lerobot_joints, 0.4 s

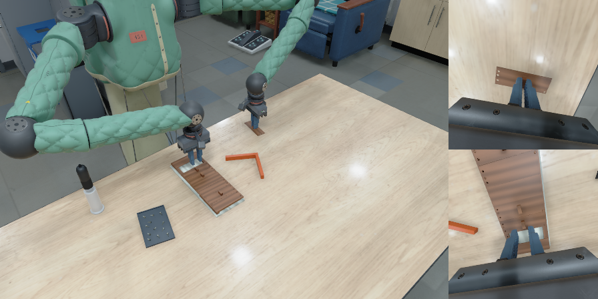R joints 78 43 -97 123 -107 82 84, 597 -99 834, 0 0 -100, -3 -100 0, 22. L joints 92 60 -124 131 -112 65 -23, 522 269 777, 0 0 -100, -99 16 0, 7. Torso joints 670. Base. Camera 1422 -591 1693, -61 46 -65, 62 78 -2
{"right_j1.pos": 77.8, "right_j2.pos": 42.6, "right_j3.pos": -97.2, "right_j4.pos": 122.7, "right_j5.pos": -106.5, "right_j6.pos": 82.1, "right_j7.pos": 83.8, "right_grip.pos": 20, "left_j1.pos": 92.1, "left_j2.pos": 59.8, "left_j3.pos": -124.2, "left_j4.pos": 131.0, "left_j5.pos": -112.2, "left_j6.pos": 65.5, "left_j7.pos": -23.1, "left_grip.pos": 6, "t1.pos": 670.1, "forward.pos": 0.0, "left.pos": 0.0, "turn_left.pos": 0.0}

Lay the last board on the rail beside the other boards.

{"right_j1.pos": 78.3, "right_j2.pos": 42.7, "right_j3.pos": -96.7, "right_j4.pos": 123.0, "right_j5.pos": -105.9, "right_j6.pos": 82.6, "right_j7.pos": 83.8, "right_grip.pos": 20, "left_j1.pos": 92.7, "left_j2.pos": 60.1, "left_j3.pos": -123.7, "left_j4.pos": 131.5, "left_j5.pos": -111.4, "left_j6.pos": 66.1, "left_j7.pos": -23.3, "left_grip.pos": 0, "t1.pos": 670.4, "forward.pos": 0.0, "left.pos": 0.0, "turn_left.pos": 0.0}
